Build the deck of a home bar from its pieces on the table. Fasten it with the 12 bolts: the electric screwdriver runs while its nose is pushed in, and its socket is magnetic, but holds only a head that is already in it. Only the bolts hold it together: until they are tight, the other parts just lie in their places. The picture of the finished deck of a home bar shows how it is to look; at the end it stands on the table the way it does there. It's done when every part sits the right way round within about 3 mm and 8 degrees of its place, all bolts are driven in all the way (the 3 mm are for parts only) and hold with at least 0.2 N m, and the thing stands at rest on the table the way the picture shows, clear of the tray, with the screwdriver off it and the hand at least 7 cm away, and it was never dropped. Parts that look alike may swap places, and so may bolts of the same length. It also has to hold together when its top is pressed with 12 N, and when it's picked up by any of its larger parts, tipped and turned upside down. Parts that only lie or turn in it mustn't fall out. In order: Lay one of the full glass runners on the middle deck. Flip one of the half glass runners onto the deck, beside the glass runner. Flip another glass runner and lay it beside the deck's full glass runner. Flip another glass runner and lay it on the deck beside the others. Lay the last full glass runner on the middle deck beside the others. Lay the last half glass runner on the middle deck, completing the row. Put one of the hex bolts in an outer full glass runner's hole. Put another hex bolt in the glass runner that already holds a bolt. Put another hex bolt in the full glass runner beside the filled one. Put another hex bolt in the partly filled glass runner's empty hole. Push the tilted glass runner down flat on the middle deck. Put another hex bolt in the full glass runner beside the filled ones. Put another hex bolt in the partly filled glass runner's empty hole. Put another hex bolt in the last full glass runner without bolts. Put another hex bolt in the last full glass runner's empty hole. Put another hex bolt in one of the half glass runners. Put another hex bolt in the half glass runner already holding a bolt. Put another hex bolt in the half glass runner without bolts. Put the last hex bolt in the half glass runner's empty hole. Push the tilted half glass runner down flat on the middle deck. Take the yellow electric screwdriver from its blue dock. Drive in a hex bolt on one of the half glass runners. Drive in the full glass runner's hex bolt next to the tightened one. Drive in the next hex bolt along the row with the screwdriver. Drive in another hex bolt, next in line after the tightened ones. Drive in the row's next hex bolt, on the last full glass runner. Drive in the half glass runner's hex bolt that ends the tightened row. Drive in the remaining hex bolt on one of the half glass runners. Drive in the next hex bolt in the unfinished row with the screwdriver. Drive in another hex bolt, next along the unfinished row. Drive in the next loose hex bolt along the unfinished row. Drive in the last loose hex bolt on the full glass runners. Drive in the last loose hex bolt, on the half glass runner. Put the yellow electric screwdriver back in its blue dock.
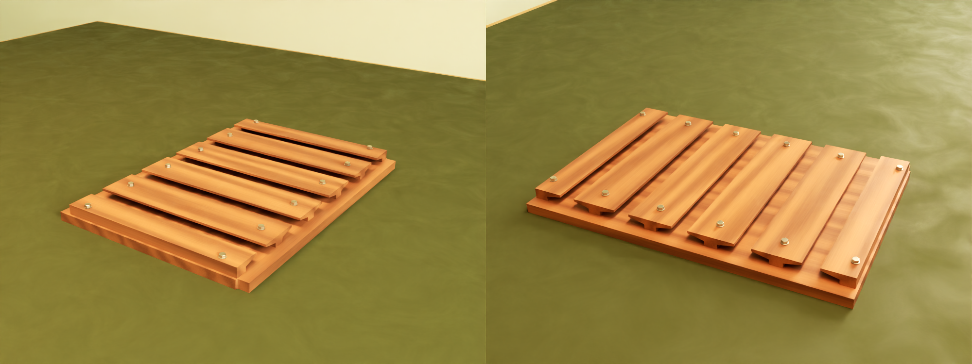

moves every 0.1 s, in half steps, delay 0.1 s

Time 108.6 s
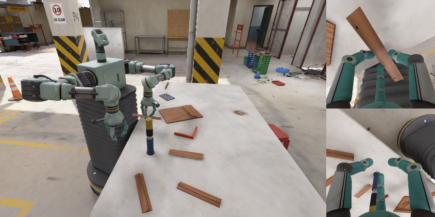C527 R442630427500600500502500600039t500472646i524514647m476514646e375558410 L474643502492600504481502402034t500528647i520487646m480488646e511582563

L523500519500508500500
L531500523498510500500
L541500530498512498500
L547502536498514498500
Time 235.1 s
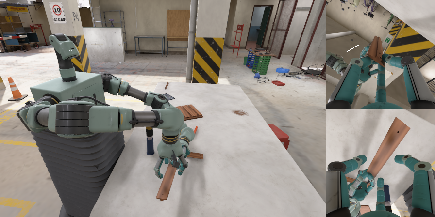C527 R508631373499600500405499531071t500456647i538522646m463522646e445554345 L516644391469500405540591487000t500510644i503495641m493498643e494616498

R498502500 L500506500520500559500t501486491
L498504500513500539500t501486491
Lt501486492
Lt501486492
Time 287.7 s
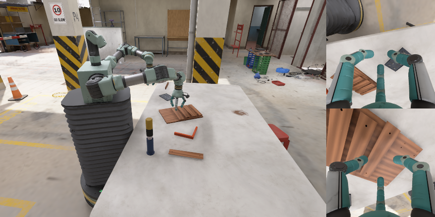C527 R529651550497600499405497469064t500460647i535520646m465520646e496568493 L471630630500600499480501598036t500526647i522487646m478487647e411559665

R517528425t500498500i502501500m498501500
R522536407502500496500
R524538401502500496500t500498500i502501500m498501500
R522538405502500496500
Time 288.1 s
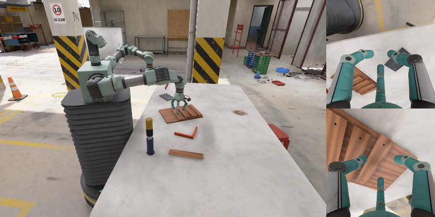C527 R531655541498600499405498469068t500458647i536521646m464521646e498569485 L471630630500600499480501598036t500526647i522487646m478487647e411559665

R519536415i501501500
R512532438
R508530460500500498500
R501528480
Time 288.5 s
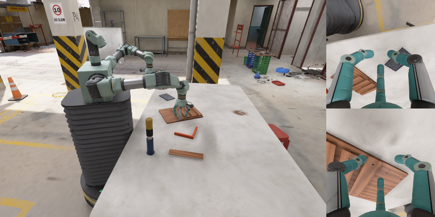C527 R535661528499600500405499469071t500456647i538522646m462522646e499572475 L471630630500600500480501598036t500526647i522487646m478487647e411559665

R498524490
R498520496
R498514498
R498508498
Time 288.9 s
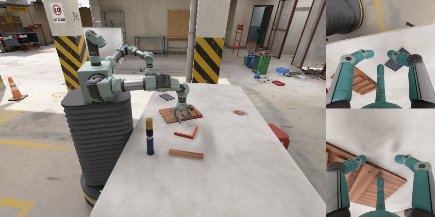C527 R535665526500600500405500469071t500456647i538522646m462522646e499575473 L471630630500600499480501598036t500526647i522487646m478487647e411559665

hold
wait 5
R498498498
R498498498500502500500
R500500498
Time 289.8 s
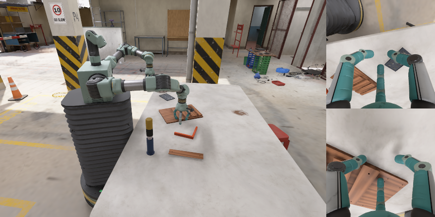C527 R535666526500600500405500469071t500456647i538522646m462522646e499576473 L471630630500600499480501598036t500526647i522487646m478487647e411559665

hold
hold
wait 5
R496496502
R494496506
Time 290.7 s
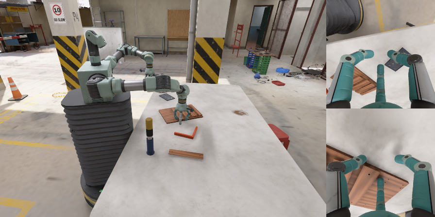C527 R535667526500600500405500470071t500456647i538522646m462522646e499576474 L471630630500600500480501598036t500526647i522487646m478487647e411559665

R494498510
R493498514
R491498516
R491496516
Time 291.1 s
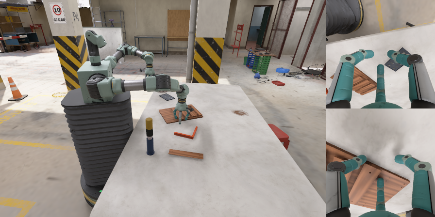C527 R535667528500600500405500469071t500456647i538522646m462522646e499576475 L471630630500600500480501598036t500526647i522487646m478487647e411559665

R491496516
R491496518
R489496524
R487496528
